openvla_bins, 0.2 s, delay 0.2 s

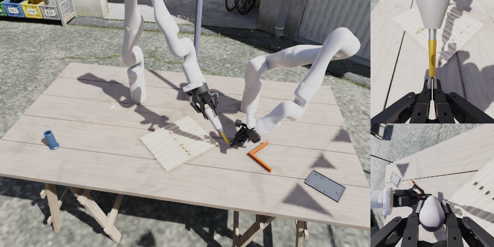R 111 -45 1210, 40 88 23, -85 27 45, 35. L 232 92 1305, -66 47 58, 16 -67 72, 2. Camera 1017, 0 -73 -68

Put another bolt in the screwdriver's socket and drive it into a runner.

128 128 128 127 126 127 76 127 129 129 128 127 128 51
